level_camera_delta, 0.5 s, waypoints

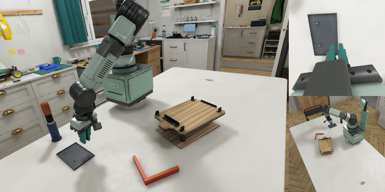R -286 445 596, -22 97 14, 52 0 86, 12. Camera 517, -3 41 91, 100 8 0

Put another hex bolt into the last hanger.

R423524501511565510500
